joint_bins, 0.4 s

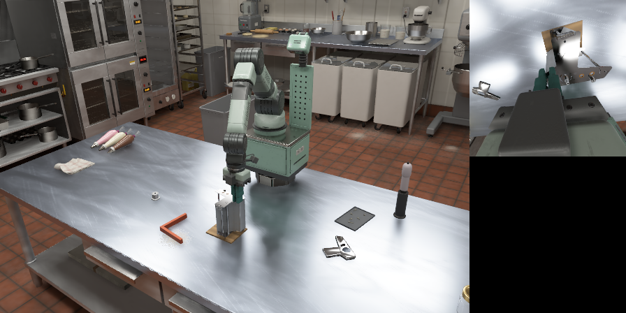R joints -15 43 4 100 -4 37 24, 482 124 167, 1 1 -100, -6 -100 -1, 8. Camera 1507 891 947, -72 -54 -43, -59 81 -4

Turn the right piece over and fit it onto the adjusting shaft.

127 128 126 127 130 129 133 1
